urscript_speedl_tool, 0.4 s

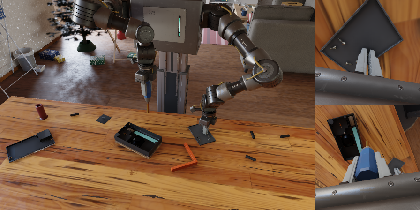R -60 617 893, 0 100 0, 52 0 86, 34. L 251 877 873, 0 100 0, 57 0 82, 6. Base. Camera 892, -1 62 78, 100 2 0

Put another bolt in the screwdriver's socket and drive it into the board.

speedl(in_tool([0.000, 0.000, 0.000, 0.00, 0.00, 0.00]), a=5) # right
rq_move(255) # right
speedl(in_tool([0.023, -0.011, 0.000, 0.00, 0.00, 0.00]), a=5) # left
rq_move(206) # left
set_base([0.000, 0.000, 0.000])
